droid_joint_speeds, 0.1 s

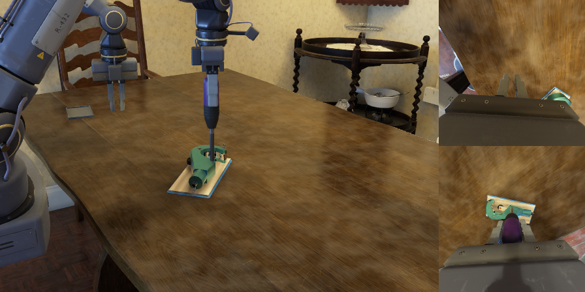R joints -24 42 -12 72 -12 72 49, 552 -108 196, 1 -1 -100, -51 -86 0, 35. L joints -34 30 -32 108 -6 48 80, 433 170 123, 0 -1 -100, 94 -34 0, 13. Torso joints 456. Base. Camera -16 -1023 511, 50 78 -37, 84 -54 1

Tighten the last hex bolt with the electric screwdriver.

[-0.11, 0.36, -0.12, -0.81, 0.16, 0.49, 0.63, 0.99, 0.00, 0.01, 0.00, -0.01, 0.00, 0.00, 0.00, 0.88, 0.000, 0.000, 0.000, 0.00]
